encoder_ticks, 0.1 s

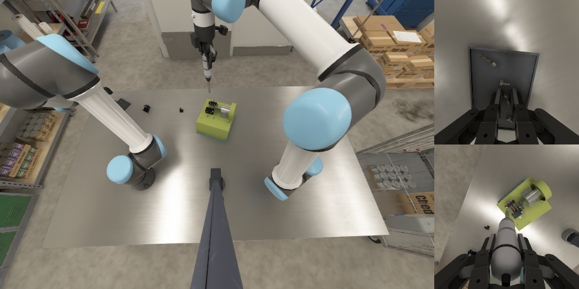R joints 34 15 66 81 90 -86, 485 23 394, -1 0 -100, -87 -50 1, 34. L joints -42 23 113 134 90 -69, 547 680 29, -2 -2 -100, 45 89 -3, 15. Camera -102 -2 840, 39 -1 -92, -3 -100 0
2430,2223,2794,2966,3072,1066,34,1568,2314,3328,3575,3067,1266,15

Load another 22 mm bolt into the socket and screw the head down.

2430,2223,2792,2965,3072,1066,25,1568,2314,3328,3576,3066,1266,23
